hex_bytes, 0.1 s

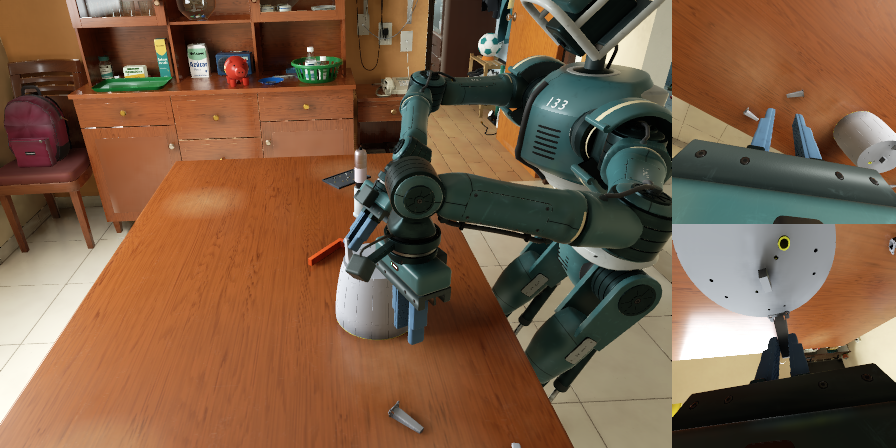R 20 516 865, -57 77 -27, 41 -1 -91, 14. L 88 454 532, 1 100 0, -41 1 91, 26. Base. Camera 716, -1 48 88, 100 3 0

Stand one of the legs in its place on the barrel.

81780882180D7EB7F4FFF800800800800800800C31800800800
